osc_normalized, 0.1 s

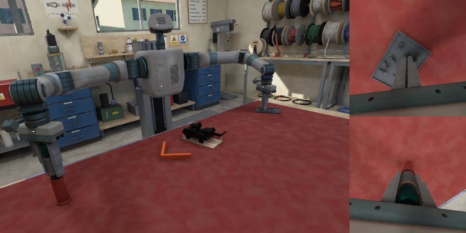R 565 -737 119, 1 0 -100, -77 -64 -1, 34. L 497 514 15, 0 0 -100, -97 24 0, 2. Base. Camera 1245 -705 481, -79 51 -35, 57 82 -7

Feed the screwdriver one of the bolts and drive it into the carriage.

[0.000, 0.000, 0.000, 0.000, 0.000, 0.000, 1.00, 0.000, 0.000, 0.000, 0.000, 0.000, 0.000, 0.99, 0.000, 0.000, 0.000]
